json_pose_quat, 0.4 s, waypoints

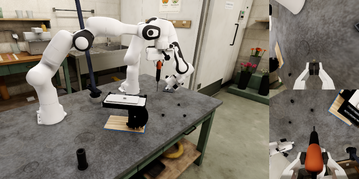R 439 276 367, 0 0 -100, -34 -94 0, 34. L 337 538 81, -40 -56 -72, -1 79 -61, 2. Camera 1133 -550 649, -69 60 -41, 65 76 2
{"right": {"position": [0.439, 0.276, 0.367], "rotation": [0.001, 0.985, -0.175, 0.001], "gripper": 0.034}, "left": {"position": [0.337, 0.538, 0.081], "rotation": [0.197, -0.060, -0.926, 0.317], "gripper": 0.002}}

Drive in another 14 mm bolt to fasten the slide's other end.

{"right": {"position": [0.439, 0.276, 0.368], "rotation": [0.001, 0.985, -0.175, 0.000], "gripper": 0.024}, "left": {"position": [0.360, 0.489, 0.091], "rotation": [0.251, 0.125, -0.872, 0.402], "gripper": 0.000}}
